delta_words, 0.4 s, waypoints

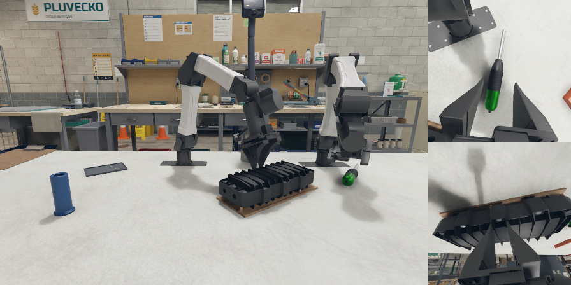R 137 239 712, 22 91 -34, 83 1 55, 27. L 479 227 768, 37 87 33, 77 -9 -63, 60. Camera 312, 0 22 98, 100 0 0

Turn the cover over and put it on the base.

R right 0 open 13 L tipaway 0
